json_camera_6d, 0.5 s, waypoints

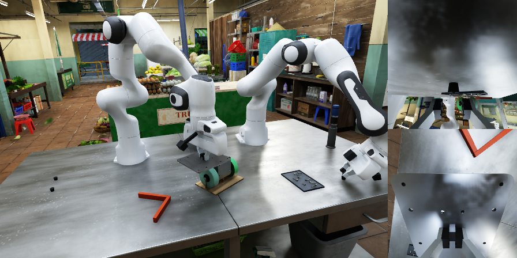R 37 97 889, 4 95 32, -61 -23 76, 7. L 620 176 1005, -58 70 41, -26 32 -91, 27. Camera 541, -5 -95 -31
{"right": {"position": [0.037, 0.097, 0.889], "rotation": [-0.790, 0.224, -0.571, -0.612, -0.227, 0.757], "gripper": 0.007}, "left": {"position": [0.620, 0.176, 1.005], "rotation": [0.769, 0.639, -0.001, -0.264, 0.316, -0.911], "gripper": 0.027}}

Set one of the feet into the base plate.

{"right": {"position": [0.096, 0.066, 0.979], "rotation": [-0.745, 0.244, -0.621, -0.665, -0.207, 0.717], "gripper": 0.000}, "left": {"position": [0.620, 0.176, 1.005], "rotation": [0.770, 0.639, -0.001, -0.264, 0.316, -0.911], "gripper": 0.027}}
